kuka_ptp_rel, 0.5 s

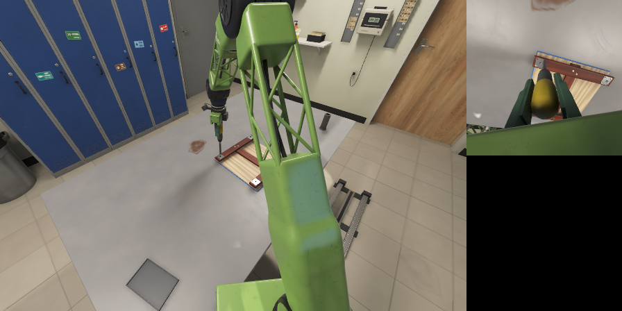R joints -13 36 101 2 41 -58, 830 191 178, 1 3 -100, 94 -35 0, 34. Torso joints 580. Base. Head -5 42. Camera 23 187 748, 74 -7 -67, -9 -100 0

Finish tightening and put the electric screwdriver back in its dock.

PTP_REL {A1 0.00, A2 -0.94, A3 -0.50, A4 -0.06, A5 1.40, A6 0.08}
GRIP(22.3)
